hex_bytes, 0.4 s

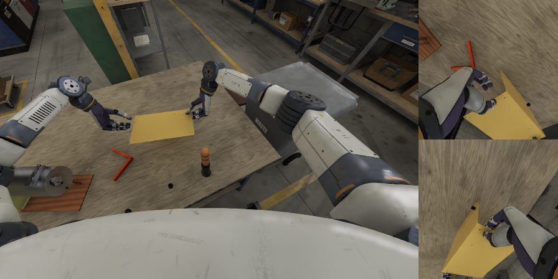R -95 525 470, -86 48 -19, 51 85 -16, 0, tips 15 43 123, 21 51 125, 6 54 125, -10 43 56, -22 42 51. L -362 525 422, 86 50 9, 48 -86 19, 30, tips 15 -25 124, 24 -69 126, 6 -69 125, -10 -40 66, -22 -39 59. Base. Head 0 58. Camera 718, 0 85 53, 100 0 0

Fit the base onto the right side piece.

800800800800800800FFF8008008008008008008008008008008008008008008008058AD9357F27FD7FEB1D800800800800800800800800800800800800800800800800800800800800
